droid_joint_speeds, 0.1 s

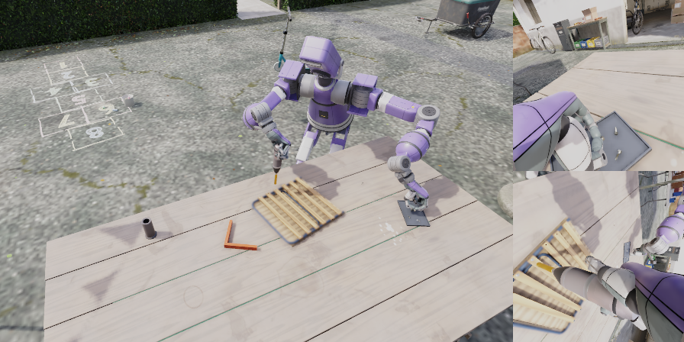R joints 104 18 -36 80 75 -88 -105, 656 -26 222, 74 25 -63, -56 75 -36, 0, tips 70 93 79, 21 38 85, 5 39 74, -12 43 47. L joints 125 80 -109 99 -134 81 -44, 492 545 29, 31 5 -95, 18 -98 0, 0, tips 18 -40 105, 19 -53 107, 6 -44 68, -10 -41 61. Torso joints 302. Base. Camera 1641 343 1063, -69 -33 -64, -42 91 -1

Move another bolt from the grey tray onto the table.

[0.00, 0.00, 0.00, 0.01, 0.00, 0.00, 0.00, 1.00, 0.000, 0.000, 0.000, 0.000, 0.000, 0.000, 0.000, 0.000, 0.000, 0.000, 0.000, 0.000, 0.18, 0.15, 0.19, 0.15, 0.28, 0.36, -0.05, 1.00, 0.000, 0.000, 0.000, 0.000, 0.000, 0.000, 0.000, 0.000, 0.000, 0.000, 0.000, 0.000, 0.000, 0.000, 0.000, 0.00]
